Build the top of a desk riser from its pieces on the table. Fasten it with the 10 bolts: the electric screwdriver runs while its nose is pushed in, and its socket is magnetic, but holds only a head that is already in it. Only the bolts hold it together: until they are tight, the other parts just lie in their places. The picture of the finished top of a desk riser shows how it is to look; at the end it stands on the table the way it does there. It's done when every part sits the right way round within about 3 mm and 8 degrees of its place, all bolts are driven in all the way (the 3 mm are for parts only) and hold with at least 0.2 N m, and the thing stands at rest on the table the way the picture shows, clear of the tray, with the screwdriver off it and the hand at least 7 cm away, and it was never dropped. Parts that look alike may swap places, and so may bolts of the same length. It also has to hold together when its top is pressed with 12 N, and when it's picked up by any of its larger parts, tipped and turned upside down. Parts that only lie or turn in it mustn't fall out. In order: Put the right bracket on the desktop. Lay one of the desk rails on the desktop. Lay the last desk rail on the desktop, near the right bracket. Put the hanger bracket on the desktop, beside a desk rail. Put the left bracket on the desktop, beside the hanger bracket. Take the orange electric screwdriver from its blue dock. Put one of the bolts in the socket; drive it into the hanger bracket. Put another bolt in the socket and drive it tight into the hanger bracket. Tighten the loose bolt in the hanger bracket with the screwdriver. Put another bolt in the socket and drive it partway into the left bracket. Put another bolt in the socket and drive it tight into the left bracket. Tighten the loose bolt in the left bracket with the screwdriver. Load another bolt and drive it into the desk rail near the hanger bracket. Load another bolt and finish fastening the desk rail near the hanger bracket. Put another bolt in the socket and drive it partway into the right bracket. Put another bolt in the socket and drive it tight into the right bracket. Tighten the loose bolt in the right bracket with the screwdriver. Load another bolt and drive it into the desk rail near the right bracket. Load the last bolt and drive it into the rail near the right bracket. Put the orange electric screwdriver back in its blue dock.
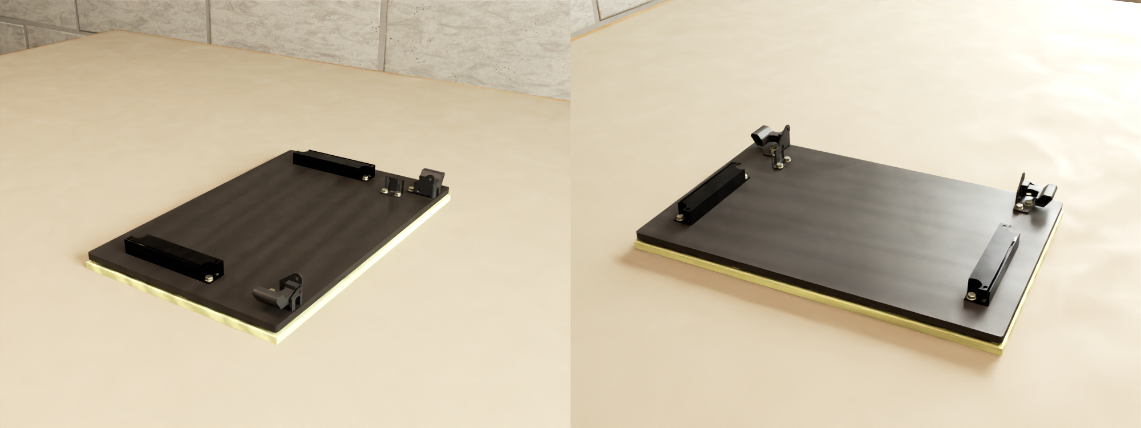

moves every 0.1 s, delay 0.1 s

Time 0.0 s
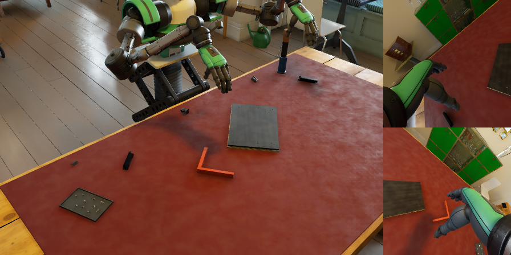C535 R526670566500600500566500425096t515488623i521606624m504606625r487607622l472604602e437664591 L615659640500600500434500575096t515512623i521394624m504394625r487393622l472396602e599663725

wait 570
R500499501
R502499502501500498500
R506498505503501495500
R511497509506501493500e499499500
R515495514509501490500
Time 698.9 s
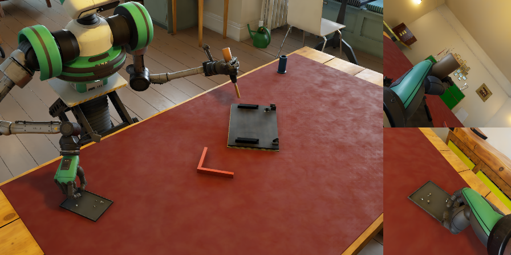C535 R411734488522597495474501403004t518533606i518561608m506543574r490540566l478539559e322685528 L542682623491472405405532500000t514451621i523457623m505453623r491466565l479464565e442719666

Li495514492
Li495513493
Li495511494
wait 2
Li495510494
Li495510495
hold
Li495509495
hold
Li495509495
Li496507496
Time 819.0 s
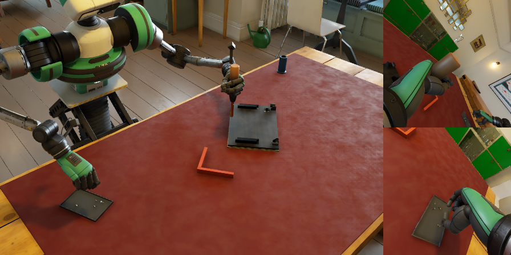C535 R419719482498600502591503458006t517532606i518562607m507543574r490540566l478540559e321646516 L533679571437500422422500563000t514452621i523457623m505454623r491466565l479464565e487700683

R495504500502480502500e504505497
R498498498501480501500 Le499496501
R496504500502480502500e507503495
R498498499501480501500 Le499496501
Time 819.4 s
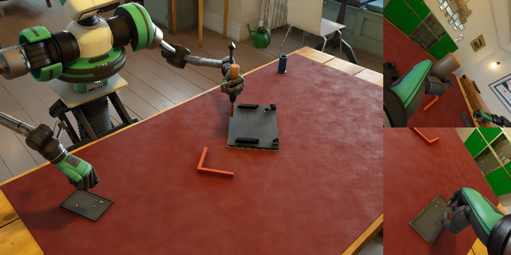C535 R417719482495600503599505485006t517532606i518562607m507543574r490540566l479539559e323646515 L533679571437500422422500563000t514452621i523457623m505454623r491466565l479464565e487699683

R496504501502480502500e510503494
R499498498501481501500
R496505500502481502500
R498501499501480501500
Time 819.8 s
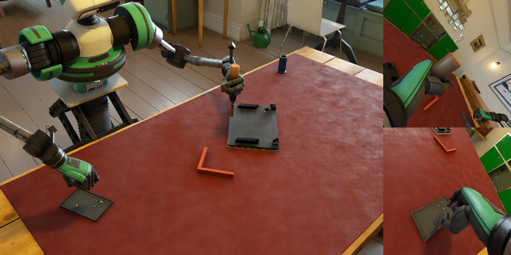C535 R416719481493600503599507514006t517532606i518562607m507543574r490540566l479539560e327646512 L533678571437500422422501563000t514452621i523457623m505454623r491466565l479464565e487699683

R498502500502480501500
R498502500502480502500
R497503500501481502500
R497503500501481502500
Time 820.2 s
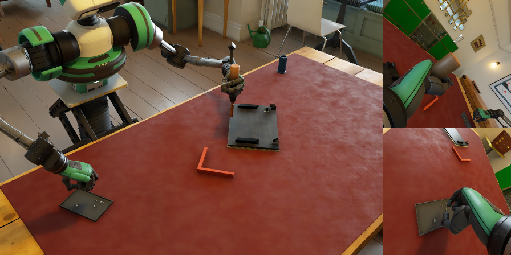C535 R416720481490599503591508541006t517532606i518562607m507543574r490540566l479539560e333646509 L533678571437500422422501563000t514452621i523457623m505454623r491466565l479464565e487699683

R498503499502481502500
R498502499502480502500
R498502500501480502500
R498503500501481502500e520499495
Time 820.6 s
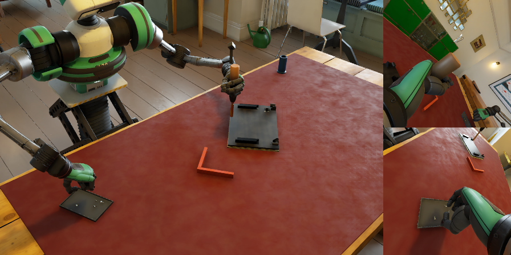C535 R415721480487599502575509565006t517532606i518562607m507543574r490540566l479539560e340646506 L533678571437500422422501563000t514452621i523457623m505454623r491466565l479464565e487699683

R498503500502481502500
R498503500502481501500
R498504500501481502500
R498503499501481502500
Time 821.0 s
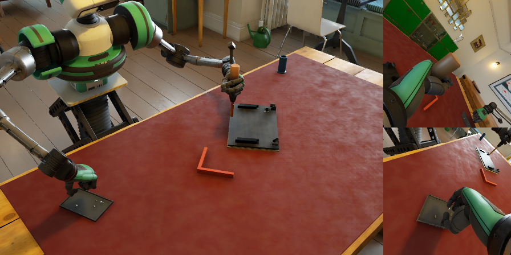C535 R414722480485599500554508584006t517532606i518562607m507543574r490540566l479539560e349647504 L533678571437500422422501563000t514452621i523457623m505454623r491466565l479464565e487698683

R498502500501480502500
R498503500502480502500e520500497
R498503500502480502500
R498503499501481502500
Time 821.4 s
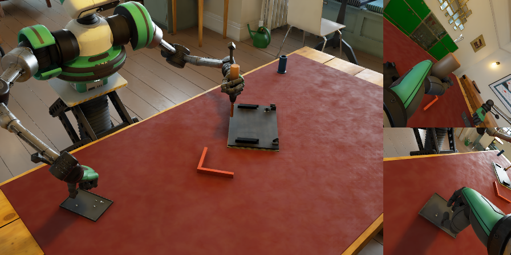C535 R413724480483598497524507597006t517532606i518562607m507543574r490540566l479539559e358648503 L533678571437500422422501563000t514452621i523457623m505454623r491466565l479464565e487699683

R498502500501481502500
R498503500501481502500
R498503500501480502500
R498503500501480502500e515499501
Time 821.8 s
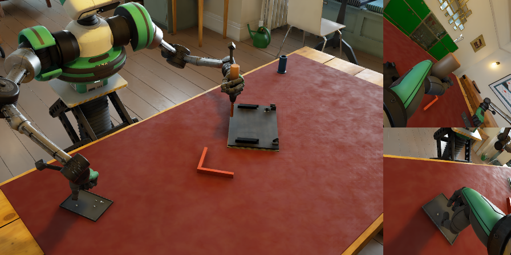C535 R412725480482598494500506600006t517532606i518562607m507543574r490540566l479539559e363649503 L533678571437500422422501563000t514452621i523457623m505454623r491466565l479464565e487699683

R498503500502481502500
R498502500502481502500
R496503501501481502500
R497502500501480502500
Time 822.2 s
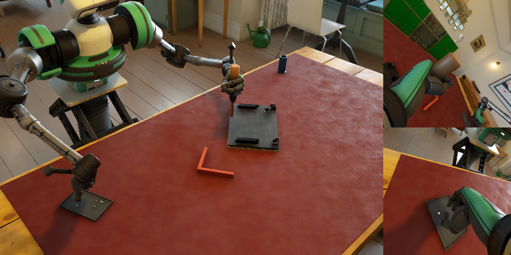C535 R411727479481598491472503596006t517532606i518562607m507543574r490540566l479539559e368649503 L533678571437500422422501563000t514452621i523457623m505454623r491466565l479464565e487698683

R498502500501482502500
R499502500501485501500e507497500
R499501500501491501500
R499500500
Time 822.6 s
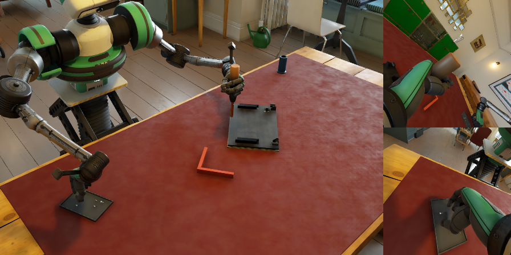C535 R411728479482598488448501585006t517532606i518562607m507543574r490540566l479539560e371648503 L533678571437500422422501563000t514452621i523457623m505454623r491466565l479464565e487699683

R499500500500499500500
hold
hold
hold
